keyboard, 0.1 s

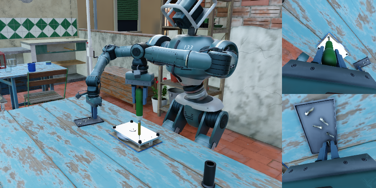R -264 549 1335, 0 100 0, -58 0 82, 12. L -3 337 993, 0 100 -1, -94 0 34, 34. Base. Camera 567, 0 30 96, 100 -1 0

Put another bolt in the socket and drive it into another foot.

R> x4 L> x34
